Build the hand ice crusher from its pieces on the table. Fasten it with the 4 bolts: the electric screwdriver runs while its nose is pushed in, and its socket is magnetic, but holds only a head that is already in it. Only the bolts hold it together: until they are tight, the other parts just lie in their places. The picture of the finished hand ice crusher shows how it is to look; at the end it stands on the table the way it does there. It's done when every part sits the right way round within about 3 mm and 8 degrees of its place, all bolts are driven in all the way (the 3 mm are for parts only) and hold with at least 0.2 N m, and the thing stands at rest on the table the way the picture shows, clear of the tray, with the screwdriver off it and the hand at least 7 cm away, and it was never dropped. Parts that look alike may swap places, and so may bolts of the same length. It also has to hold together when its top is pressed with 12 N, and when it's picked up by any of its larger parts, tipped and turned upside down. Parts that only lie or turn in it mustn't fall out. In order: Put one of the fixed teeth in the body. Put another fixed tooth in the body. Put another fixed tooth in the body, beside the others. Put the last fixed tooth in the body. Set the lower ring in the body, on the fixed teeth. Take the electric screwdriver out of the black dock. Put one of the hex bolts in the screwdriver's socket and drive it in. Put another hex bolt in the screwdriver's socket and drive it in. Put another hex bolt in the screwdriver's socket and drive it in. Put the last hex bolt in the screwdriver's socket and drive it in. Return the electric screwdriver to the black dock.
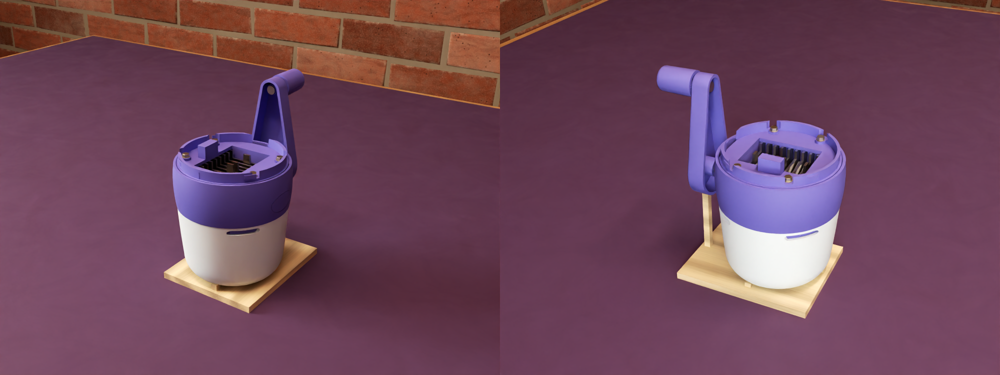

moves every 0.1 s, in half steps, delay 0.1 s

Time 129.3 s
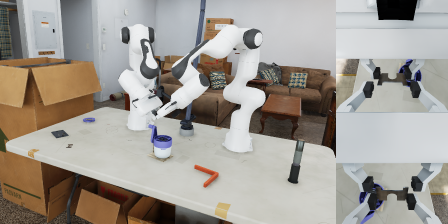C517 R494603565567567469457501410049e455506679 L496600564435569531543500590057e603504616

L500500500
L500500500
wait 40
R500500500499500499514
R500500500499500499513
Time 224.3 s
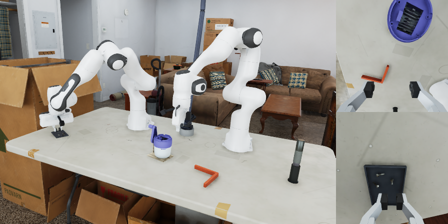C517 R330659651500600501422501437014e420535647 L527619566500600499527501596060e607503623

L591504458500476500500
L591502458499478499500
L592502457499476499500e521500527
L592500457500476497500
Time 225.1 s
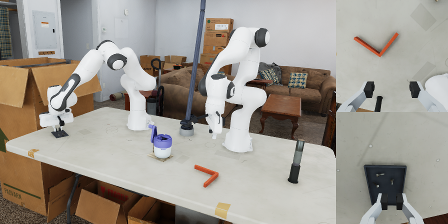C517 R330659651500600501422501438014e420535647 L565619548500600500492500600060e617503632

L591490456500476497500
L590490457499476499500
L591490458499476499500
L592488460500476500500
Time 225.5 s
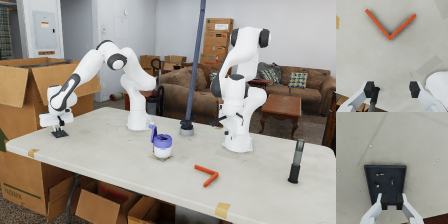C517 R330659651500600501422501438014e420535647 L585617539500600500475500597060e619503633

L592484463499476499500
L594482467500476497500
L596482470500476497500
L596480473500476500500
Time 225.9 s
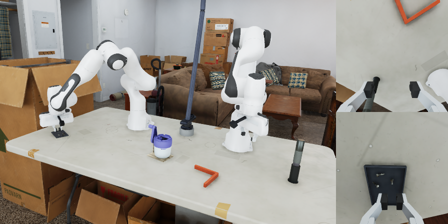C517 R330659651500600501422501437014e420535647 L604614532500600500458500591060e620503633

L596478478500474500500
L596476484500474497500
L596472490500476497500
L598472497500476497500
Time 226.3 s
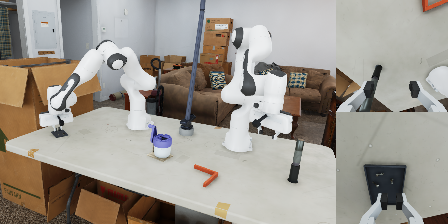C517 R330659651500600501422501437014e420535647 L625609528500600500443500582060e621503634

L598470502499476499500
L596468507500476500500
L596468509501476499500
L596474512501474499500
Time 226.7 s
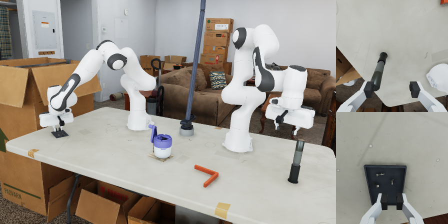C517 R330659651500600500422501438014e420535647 L648601530500600500427500569060e622503636

L590488512500472497500
L572514511501472499500
L548534506500476500500
L524538502500484500500
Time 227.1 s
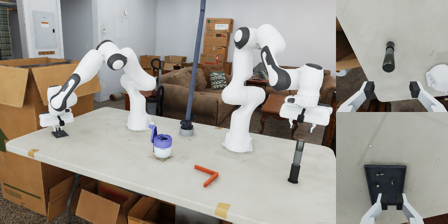C517 R330659651500600501422501438014e420535647 L660604532500600500417500555060e622503633

L507530499500490497500
hold
hold
L500500500
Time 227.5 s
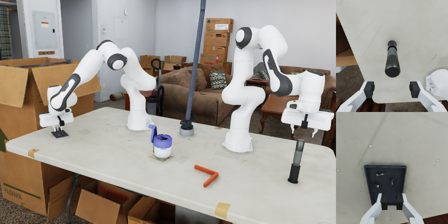C517 R330659651500600501422501437014e420535647 L661608532501600500414500551060e623503631

hold
hold
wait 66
R501502499500500500496 L500502500
R501510499500498500500 L499512499
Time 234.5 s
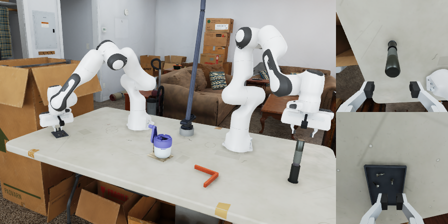C517 R330659650500600500422501437010e420535647 L661608532501600500414501552060e623503630

R500520500 L497526497
R499524501 L496540499
R500522500 L496548499
R500518500 L496550499
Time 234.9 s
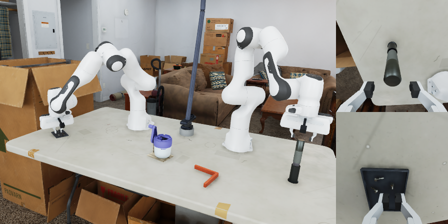C517 R330664650500600501423501437010e418537646 L661615531501600501414500552060e623503625

R500516500 L499544499
L500534500
L500526500
L500514500
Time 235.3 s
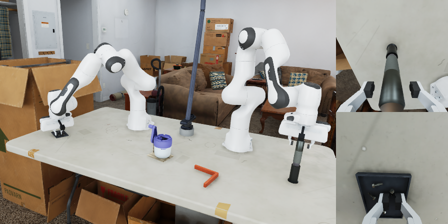C517 R330666651500600501422501437010e417538645 L660623531501600500414500552060e624503619

L500506500
hold
hold
Re474476539
hold
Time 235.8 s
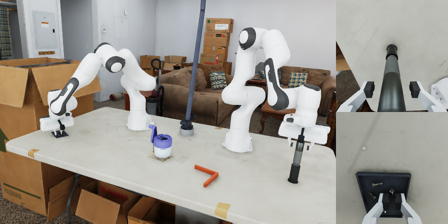C517 R330666651501600501423501437010e415537648 L660624531501600500414501552060e624503618

R496498501 L500498500499500501460
R501506496 L500500500
R497504506500500500490
hold
